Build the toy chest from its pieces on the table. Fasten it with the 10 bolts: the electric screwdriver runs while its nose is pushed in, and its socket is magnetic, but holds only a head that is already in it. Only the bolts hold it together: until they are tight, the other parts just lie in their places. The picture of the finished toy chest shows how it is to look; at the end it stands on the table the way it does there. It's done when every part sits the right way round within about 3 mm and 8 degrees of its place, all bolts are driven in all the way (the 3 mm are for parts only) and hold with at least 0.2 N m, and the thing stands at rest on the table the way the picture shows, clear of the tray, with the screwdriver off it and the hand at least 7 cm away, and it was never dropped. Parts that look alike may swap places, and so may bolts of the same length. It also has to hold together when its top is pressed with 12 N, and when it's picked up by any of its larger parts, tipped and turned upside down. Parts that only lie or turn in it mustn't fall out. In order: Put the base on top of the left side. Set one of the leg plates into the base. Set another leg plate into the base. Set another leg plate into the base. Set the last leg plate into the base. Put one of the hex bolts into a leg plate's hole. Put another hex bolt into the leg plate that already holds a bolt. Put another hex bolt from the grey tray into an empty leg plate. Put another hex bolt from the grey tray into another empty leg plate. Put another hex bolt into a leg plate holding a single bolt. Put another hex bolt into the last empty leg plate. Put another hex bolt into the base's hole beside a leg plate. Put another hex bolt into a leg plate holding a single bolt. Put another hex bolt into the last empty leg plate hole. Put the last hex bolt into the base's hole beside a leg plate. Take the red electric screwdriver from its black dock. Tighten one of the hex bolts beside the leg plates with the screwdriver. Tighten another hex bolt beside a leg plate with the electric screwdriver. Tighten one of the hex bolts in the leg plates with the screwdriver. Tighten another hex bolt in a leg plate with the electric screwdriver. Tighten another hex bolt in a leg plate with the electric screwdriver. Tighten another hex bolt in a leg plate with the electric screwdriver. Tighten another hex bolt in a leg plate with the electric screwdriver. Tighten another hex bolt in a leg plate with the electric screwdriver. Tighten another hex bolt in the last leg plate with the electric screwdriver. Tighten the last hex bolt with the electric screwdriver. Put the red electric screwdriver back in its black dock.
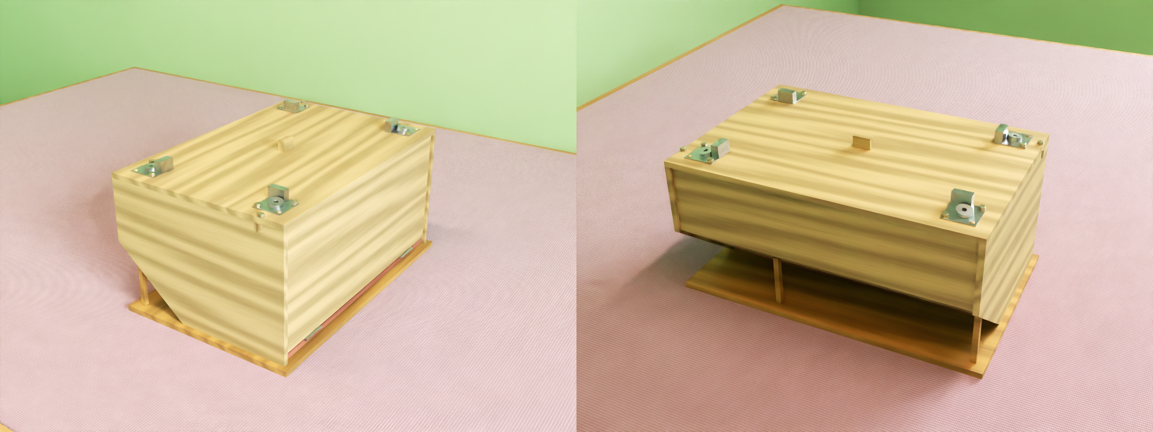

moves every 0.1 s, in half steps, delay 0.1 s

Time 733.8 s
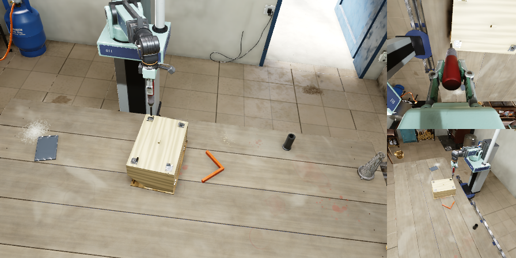C549 R472756525499600500491500400031e462705546

hold
hold
hold
hold
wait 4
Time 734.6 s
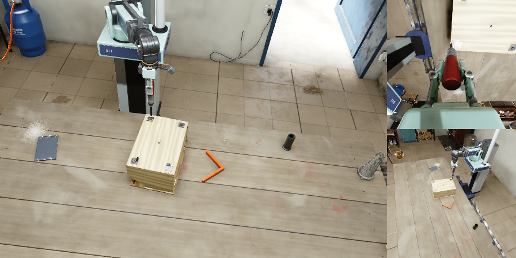C549 R472756525499600500491500400031e462705546

hold
hold
hold
hold
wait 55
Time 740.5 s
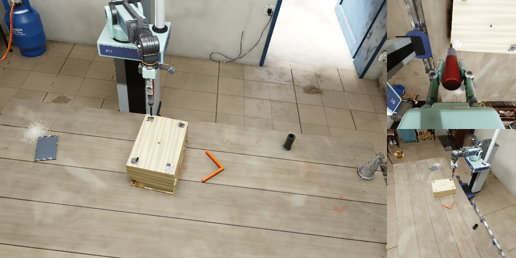C549 R472756525499600500491500400031e462705546

hold
hold
hold
hold
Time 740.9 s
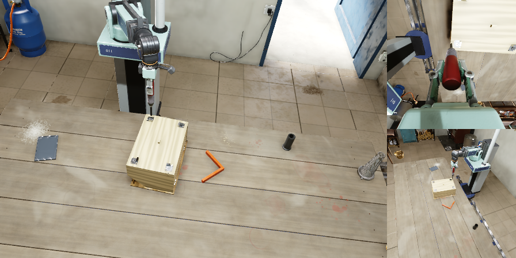C549 R472756525499600500491500400031e462705546

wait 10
R500492500
R502474496
R509460489
R516454481
R520466480
